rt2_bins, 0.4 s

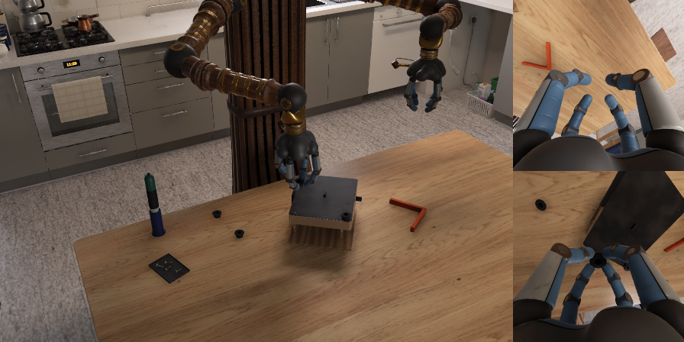R 757 -317 996, -2 10 -99, 77 64 4, 28, tips 0 -24 179, 24 -1 179, 0 23 180, -24 0 178. L 606 280 1059, 0 0 -100, -100 0 0, 44, tips 0 32 179, 32 0 179, 0 -32 179, -32 0 179. Base. Camera 1919 -974 1832, -78 35 -51, 43 90 -4

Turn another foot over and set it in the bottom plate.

0 129 118 101 112 125 145 237 128 128 128 128 128 128 128 128 128 128 128 128 128 128 128 128 128 128 197 128 128 128 128 128 128 128 128 128 128 128 128 128 128 128
